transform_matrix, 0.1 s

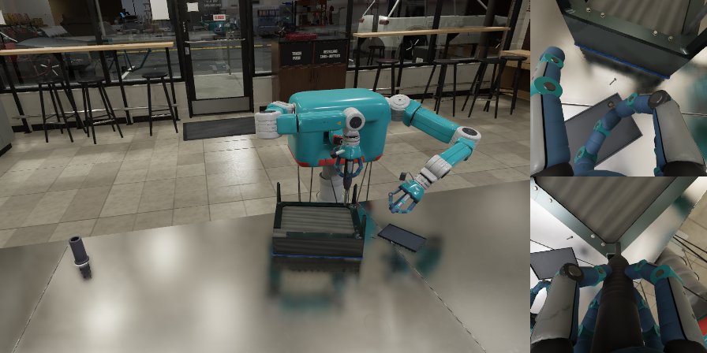R 394 -82 219, -1 1 -100, -96 28 1, 25, tips 0 -19 122, 18 0 122, 0 20 122, -19 0 122. L 493 59 110, 4 -71 -70, -62 -57 54, 0, tips 0 5 111, 76 0 122, 0 -6 111, -76 0 122. Base. Camera 1484 -544 793, -89 12 -45, 15 99 -3
right matrix: -0.285 -0.959 -0.013 0.394 -0.959 0.285 0.008 -0.082 -0.004 0.014 -1.000 0.219; gripper: 0.025; thumb: 0.000 -0.019 0.122; index: 0.018 0.000 0.122; middle: 0.000 0.020 0.122; ring: -0.019 0.000 0.122
left matrix: 0.787 -0.616 0.044 0.493 -0.408 -0.573 -0.711 0.059 0.463 0.541 -0.702 0.110; gripper: 0.000; thumb: 0.000 0.005 0.111; index: 0.076 0.000 0.122; middle: 0.000 -0.006 0.111; ring: -0.076 0.000 0.122
base: 0.000 0.000 0.000

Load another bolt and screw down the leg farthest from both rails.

right matrix: -0.286 -0.958 -0.018 0.394 -0.958 0.286 0.005 -0.083 0.000 0.019 -1.000 0.211; gripper: 0.010; thumb: 0.000 0.006 0.106; index: -0.015 -0.003 0.098; middle: -0.001 -0.015 0.097; ring: 0.016 -0.003 0.096
left matrix: 0.684 -0.728 0.055 0.491 -0.460 -0.488 -0.742 0.059 0.566 0.482 -0.668 0.114; thumb: 0.000 0.001 0.108; index: 0.075 0.000 0.122; middle: 0.000 0.002 0.105; ring: -0.076 0.000 0.121
